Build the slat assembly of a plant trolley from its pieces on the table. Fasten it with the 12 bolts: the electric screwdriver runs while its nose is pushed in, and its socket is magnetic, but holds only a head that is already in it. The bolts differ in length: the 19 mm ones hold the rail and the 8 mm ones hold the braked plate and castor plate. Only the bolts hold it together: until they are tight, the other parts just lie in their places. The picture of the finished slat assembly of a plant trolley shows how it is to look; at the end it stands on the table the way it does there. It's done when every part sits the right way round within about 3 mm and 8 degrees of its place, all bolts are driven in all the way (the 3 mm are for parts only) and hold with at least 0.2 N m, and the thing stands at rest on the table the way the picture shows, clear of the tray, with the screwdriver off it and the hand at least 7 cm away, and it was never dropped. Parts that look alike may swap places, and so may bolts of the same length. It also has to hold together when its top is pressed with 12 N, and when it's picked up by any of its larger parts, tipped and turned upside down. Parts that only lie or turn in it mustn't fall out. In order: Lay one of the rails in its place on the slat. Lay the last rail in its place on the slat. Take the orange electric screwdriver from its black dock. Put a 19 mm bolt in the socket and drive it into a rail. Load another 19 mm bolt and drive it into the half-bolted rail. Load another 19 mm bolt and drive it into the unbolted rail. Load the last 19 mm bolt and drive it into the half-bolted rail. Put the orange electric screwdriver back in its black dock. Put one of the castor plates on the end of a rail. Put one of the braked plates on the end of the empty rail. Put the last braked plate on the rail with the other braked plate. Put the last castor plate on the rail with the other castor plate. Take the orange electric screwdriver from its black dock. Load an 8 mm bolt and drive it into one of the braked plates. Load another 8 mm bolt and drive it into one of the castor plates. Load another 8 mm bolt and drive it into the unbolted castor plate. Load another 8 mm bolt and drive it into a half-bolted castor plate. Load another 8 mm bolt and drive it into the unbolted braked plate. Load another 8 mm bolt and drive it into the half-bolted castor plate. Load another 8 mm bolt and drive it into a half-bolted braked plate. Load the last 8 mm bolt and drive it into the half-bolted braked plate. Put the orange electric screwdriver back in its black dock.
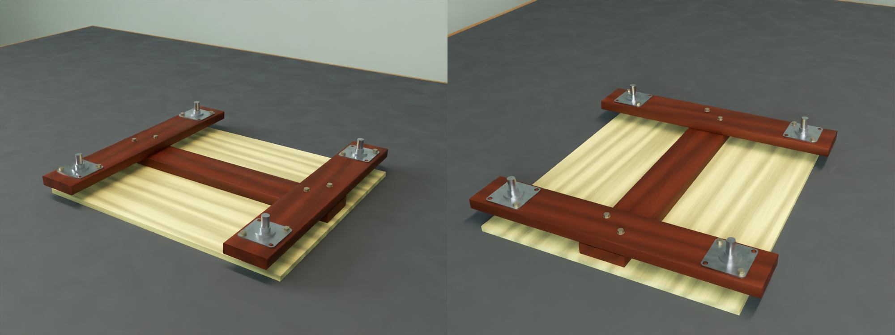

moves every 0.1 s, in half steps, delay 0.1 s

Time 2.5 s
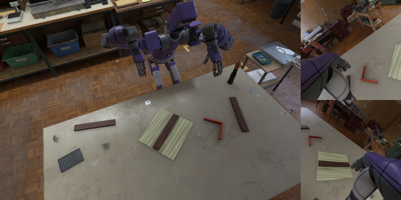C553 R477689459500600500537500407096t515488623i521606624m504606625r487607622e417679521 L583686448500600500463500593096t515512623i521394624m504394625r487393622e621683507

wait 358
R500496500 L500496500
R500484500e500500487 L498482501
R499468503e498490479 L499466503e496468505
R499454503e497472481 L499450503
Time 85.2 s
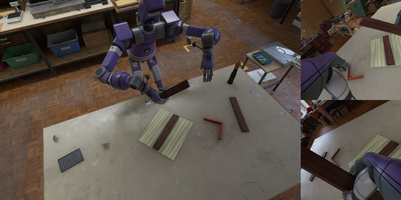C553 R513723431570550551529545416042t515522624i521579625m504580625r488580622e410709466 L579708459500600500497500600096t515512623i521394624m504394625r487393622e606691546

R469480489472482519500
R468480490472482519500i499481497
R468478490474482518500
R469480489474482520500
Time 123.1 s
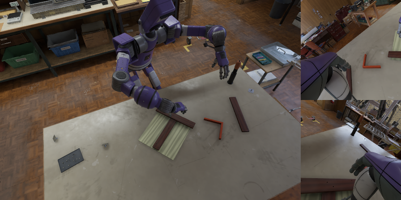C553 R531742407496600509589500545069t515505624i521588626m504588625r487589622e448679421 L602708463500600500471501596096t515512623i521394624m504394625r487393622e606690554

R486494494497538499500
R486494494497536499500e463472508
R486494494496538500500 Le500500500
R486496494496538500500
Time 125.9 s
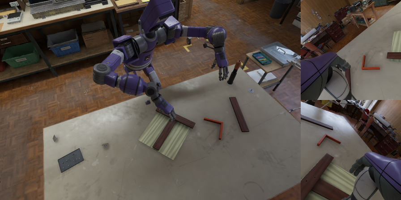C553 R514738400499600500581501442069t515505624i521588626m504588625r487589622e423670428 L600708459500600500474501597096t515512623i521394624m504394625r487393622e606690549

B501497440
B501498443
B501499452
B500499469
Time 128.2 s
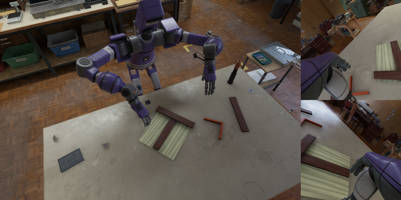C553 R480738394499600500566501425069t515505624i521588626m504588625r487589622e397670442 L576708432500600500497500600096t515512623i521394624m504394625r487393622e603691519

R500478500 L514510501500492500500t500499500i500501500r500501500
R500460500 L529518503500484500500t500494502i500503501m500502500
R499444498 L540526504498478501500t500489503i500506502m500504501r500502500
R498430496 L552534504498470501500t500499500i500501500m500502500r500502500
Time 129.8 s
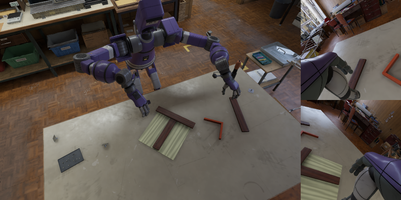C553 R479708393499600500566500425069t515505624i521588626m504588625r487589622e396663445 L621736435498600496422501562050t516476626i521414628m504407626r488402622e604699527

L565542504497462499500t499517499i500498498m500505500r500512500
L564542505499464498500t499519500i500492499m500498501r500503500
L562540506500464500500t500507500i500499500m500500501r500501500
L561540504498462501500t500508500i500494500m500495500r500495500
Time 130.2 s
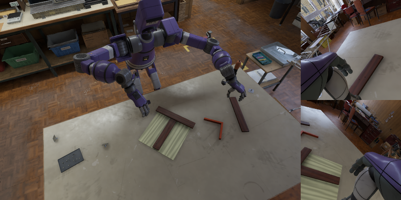C553 R479708393499600500566500425069t515505624i521588626m504588625r487589622e396663445 L635745436499600495408501538062t515491625i521414626m504413625r488413622e603702523

L558540503497464499500t500504500i500497500m500498500r500497500
L554534503497468499500
L548530504500474500500t500500499r499500500
L538522503500480500500t500499500r500501500
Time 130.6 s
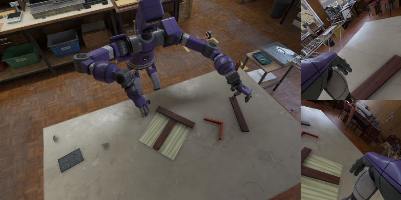C553 R479708393499600500566500425069t515505624i521588626m504588625r487589622e396663445 L648753437499600493401500513073t515498625i521409626m504409626r488408622e600705516

L528518501499484498500i500501500
L521510500499488498500
L513506500
L506504499500498500500
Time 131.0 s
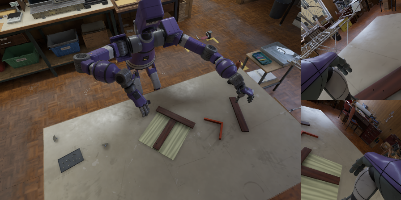C553 R479708393499600500566500425069t515505624i521588626m504588625r487589622e396663445 L654757437500600493400500501072t515497625i521410626m504409626r488409622e597705510

L500502500500498500500
hold
L500500500
hold
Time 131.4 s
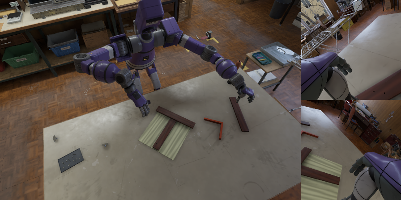C553 R479708393499600500566500425069t515505624i521588626m504588625r487589622e396663445 L655758437500600493400500499072t515497625i521410626m504409626r488409622e597705509

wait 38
L497504499
L495512496
L490526494
L483540493
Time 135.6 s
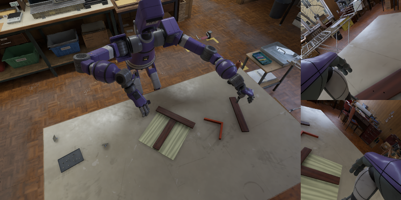C553 R479708393499600500566500425069t515505624i521588626m504588625r487589622e396663445 L655759437500600493400500499072t515497625i521410626m504409626r488409622e596706508

L480546492
L481546490e492514493
L486542491
L493534495499498498500
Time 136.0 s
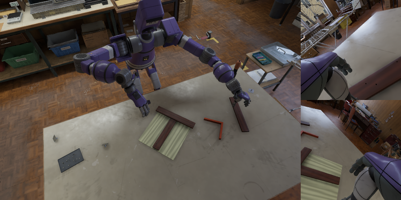C553 R479708393499600500566500425069t515505624i521588626m504588625r487589622e396663445 L651768435500600493400500499072t515497625i521410626m504409626r488409622e594710507

L496530497
R500500500 L497530499
L498524501
L498516501
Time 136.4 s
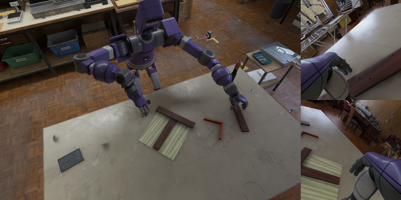C553 R479708393499600500566500425069t515505624i521588626m504588625r487589622e396664445 L650775434501600493400501498072t515497625i521410626m504409626r488409622e592712505

L500510500
hold
hold
Li500499500m500501500r500501500
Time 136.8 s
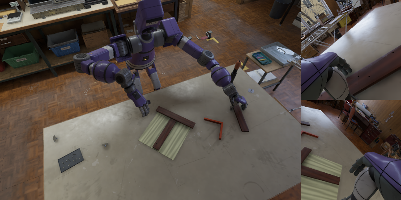C553 R479708393499600500566500425069t515505624i521588626m504588625r487589622e396664445 L650777434501600493400501498072t515497625i521410626m504410625r488409622e592713505

L497504499499500503500t500496500i500503500m500505500r500505500
Li500504500
Lt500496500i500503500r500505500
Lt500496500i500503500r500504500
Lt500496500i500503500m500505500
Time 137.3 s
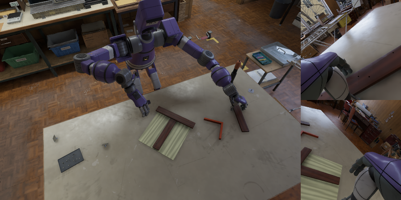C553 R479708393499600500566500425069t515505624i521588626m504588625r487589622e396664445 L650777434501600492400501498066t515493625i521413626m504410625r488414622e592713505

Lm500501500r500502500
Lt499500500i500499500
Lt500491499i500504499m500504500
Lt501480497i500511499m500508500
Lt502469494i500518498m500512499r500502500
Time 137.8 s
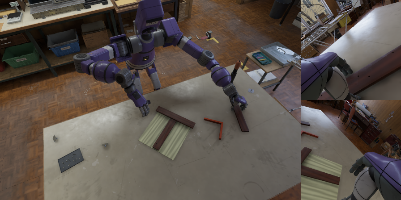C553 R479708393499600500566500425069t515505624i521588626m504588625r487589622e396664445 L650777434501600492400501498062t515490625i521415626m504411625r488417622e592713505

Lt502472493i500517498m500514499r500505500
Lt502475493i500521496m500512499r500508500
Lt503475493i499522496r500505499
Lt503474492i499522496m500509499
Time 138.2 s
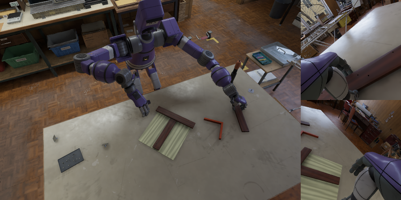C553 R479708393499600500566500425069t515505624i521588626m504588625r487589622e396664445 L650777434501600493400501498043t515477623i521420625m504418624r488418622e592713505

Lt502473491r500504499
Lt502472491
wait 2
L500496500
L500486500
L500472500
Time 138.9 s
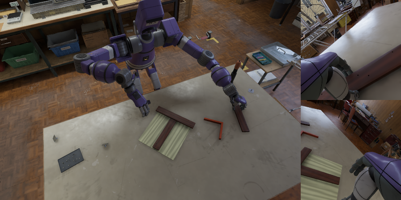C553 R479708393499600500566500425069t515505624i521588626m504588625r487589622e396664445 L649777434501600492400501498042t516478624i521421625m504420625r487420621e592713505

L500462500
L503464501
L500474500
L500486500
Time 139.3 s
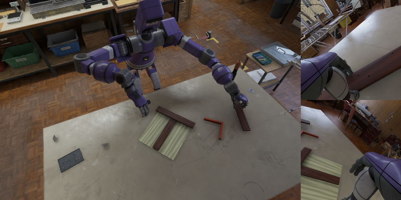C553 R479708393499600500566500425069t515505624i521588626m504588625r487589622e396664445 L650770434500600492400500498042t516478624i521421625m504420625r487420621e594711507

hold
hold
Lt501472491
hold
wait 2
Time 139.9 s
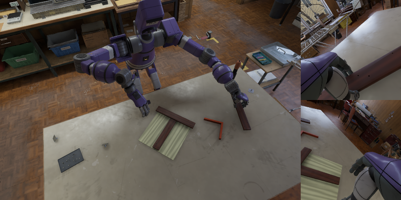C553 R479708393499600500566500425069t515505624i521588626m504588625r487589622e396664445 L650769434500600492400500498042t515478624i521421625m504420625r487420621e594710507

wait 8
L500496500
L500488500
L500472500
L498450501
L489434497497502504500r501503500
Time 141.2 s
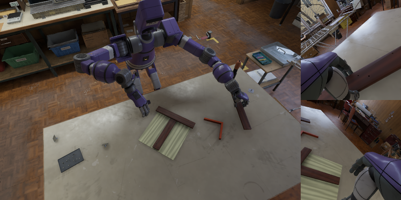C553 R479708393499600500566501425069t515505624i521588626m504588625r487589622e396664445 L650766434500600492400500498042t515478624i521421625m504420625r487420621e595709507

L466424491492504511500e517470520
L439430487488506520500
L420452486484508526500
L408474483483510532500
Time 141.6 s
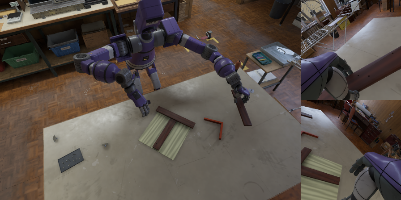C553 R479708393499600500566500425069t515505624i521588626m504588625r487589622e396663445 L642751432493599487400493501042t515478624i521421625m504420625r488420621e598704512

L399484481481510533500m501507499
L399484481479510534500e508508523
L400486478480510535500
L402484477480510535500m500507499
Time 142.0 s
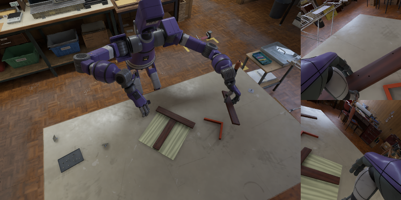C553 R479708393499600500566501425069t515505624i521588626m504588625r487589622e396663445 L621746428470592475404472510042t515478624i521421625m504420625r488420621e600706517

L400484478479510534500
L398484482479510534500e499514516
L400484482479508534500
L399484483478510536500
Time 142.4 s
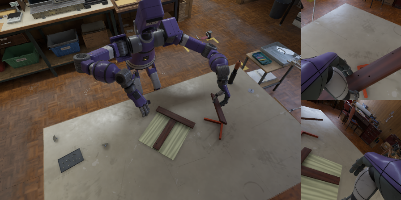C553 R479708393499600500566500425069t515505624i521588626m504588625r487589622e396663445 L599742424448578466415453522042t515478624i521421625m504420625r488420621e600709520

L400486482479510534500
L399486481479510534500
L402488477479510534500
L401488475479510534500e485532492
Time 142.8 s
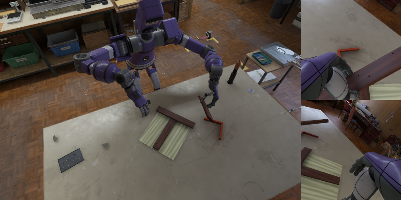C553 R479708393499600500566501425069t515505624i521588626m504588625r487589622e396663445 L580738420431560460428440534042t515478624i521421625m504420625r488420621e598714522

L405486478481510533500
L406484480480510531500
L404486481478508532500
L408488483480508531500r500503500
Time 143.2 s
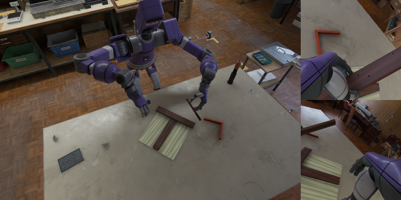C553 R479708393499600500566500425069t515505624i521588626m504588625r487589622e396663445 L555734414415532459449430551042t515478624i521421625m504420625r488420621e594722519

L415490484484508529500
L429492485485506524500
L446494488489504517500
L455496492491504514500
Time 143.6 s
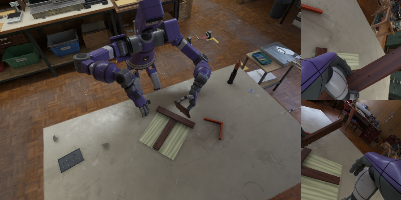C553 R479708393499600500566500425069t515505624i521588626m504588625r487589622e396663445 L537731411408509461467429562042t515478624i521421625m504420625r488420622e588730517

L469496493494504510500
L482498496497502506500
hold
hold
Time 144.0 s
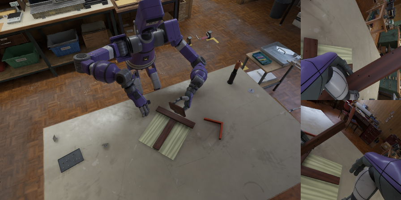C553 R479708393499600500566500425069t515505624i521588626m504588625r487589622e396663445 L530730410407500463474429566042t515478624i521421625m504420625r488420622e584734515

hold
hold
hold
Lt502472491
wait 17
Lt503472491
hold
hold
Lt502472491
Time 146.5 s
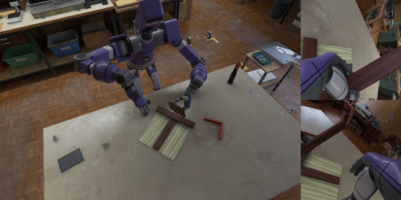C553 R479708393499600500566500425069t515505624i521588626m504588625r487589622e396663445 L530730410407500463474429566042t516478624i521421625m504420625r488420622e584734515

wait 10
Lr499503500
hold
hold
Lr500504500
hold
hold
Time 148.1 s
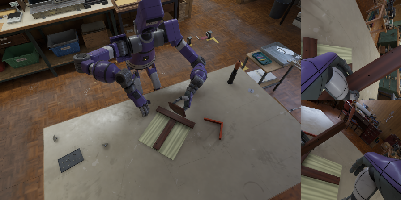C553 R479708393499600500566500425069t515505624i521588626m504588625r487589622e396663445 L530730410407500463474429566042t516478624i520421625m504420625r487420622e584734515

hold
Lt501472491
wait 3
Lr501504499
hold
hold
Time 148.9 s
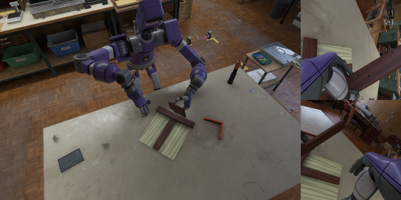C553 R479708393499600500566500425069t515505624i521588626m504588625r487589622e396663445 L530730410407500463474429566042t515478624i520421625m504420625r487420622e584734515

Lr500503500
hold
hold
hold
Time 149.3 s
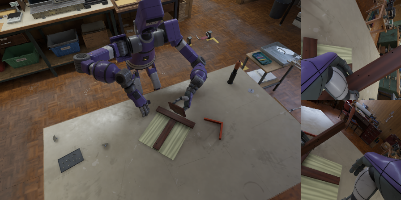C553 R479708393499600500566500425069t515505624i521588626m504588625r487589622e396663445 L530730410407500463474429566042t515478624i520421625m504420625r487420622e584734515

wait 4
L500498500
L503496501498502496500
L507494501498504492500e511486499
L514492504497508486500
L520490508497510481500
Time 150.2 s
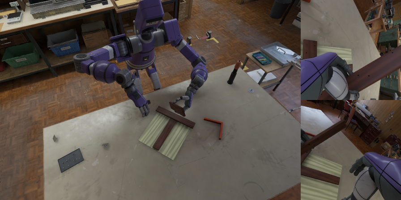C553 R479708393499600500566500425069t515505624i521588626m504588625r487589622e396663445 L531729410406503465472431567042t515478624i520421625m504420625r487420622e585732515

L528484510494514476500
L531482511494516471500
L532480513494518467500
L532480513494518467500
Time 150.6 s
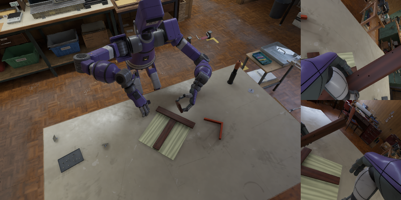C553 R479708393499600500566500425069t515505624i521588626m504588625r487589622e396663445 L537726412405520474468439573042t515478624i520421625m504420625r487420622e589727514

L533480512493518465500
L532480513494518467500
L533478515494518467500
L533478515494520467500
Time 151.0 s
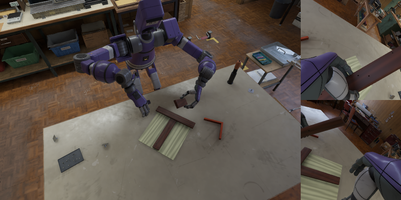C553 R479708393499600500566501425069t515505624i521588626m504588625r487589622e396663445 L544723416411542485464452580042t515478624i520421625m504420625r487420622e593719512

L533478515494520467500
L533480515494518467500
L530482514494518467500
L530480514493518465500
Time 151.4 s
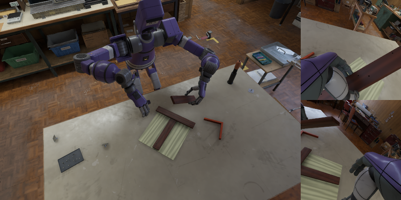C553 R479708393499600500566500425069t515505624i521588626m504588625r487589622e396663445 L551720419422563494465464587042t515478624i520421625m504420625r487420622e595712511

L530480514492518468500
L528480515492518468500
L530480514494518467500
L530482514494518467500
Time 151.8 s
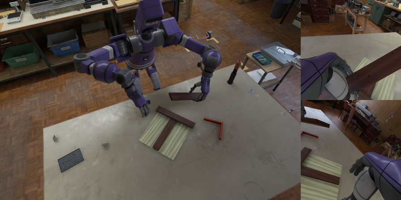C553 R479708393499600500566500425069t515505624i521588626m504588625r487589622e396663445 L558716422440580500470477593042t515478624i520421625m504420625r487420622e598706511

L531480515494518467500
L529480516494518467500
L531482515494518467500
L530484514494518467500
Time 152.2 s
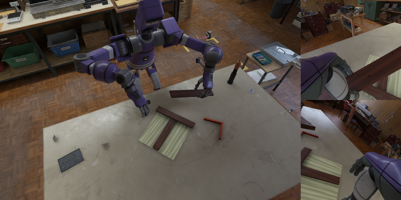C553 R479708393499600500566500425069t515505624i521588626m504588625r487589622e396663445 L566713426461592502479488597042t515478624i520421625m504420625r487420622e599701512

L528484515495518469500
L526484516495518469500
L525484514494516471500
L520488512497512477500
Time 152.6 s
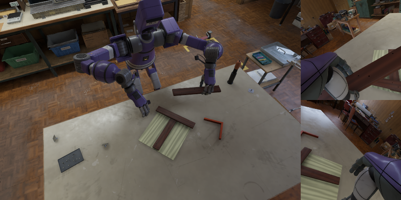C553 R479708393499600500566500425069t515505624i521588626m504588625r487589622e396663445 L573710429484599502490496599042t515478624i520421625m504420625r487420622e601698514

L516490510497510481500
L513492507497508486500e507488512
L510496506497506490500
L505496504499504494500
